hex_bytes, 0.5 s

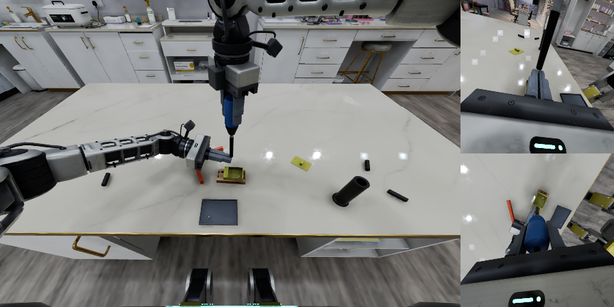R 3 215 319, 0 100 0, 53 0 -85, 37. L -7 381 322, 97 18 -16, -16 0 -99, 2. Base. Head 0 48. Camera 1235, 0 74 67, 100 0 0

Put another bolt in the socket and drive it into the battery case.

800800800800800800C037FC8018038008008007C2800800800800800
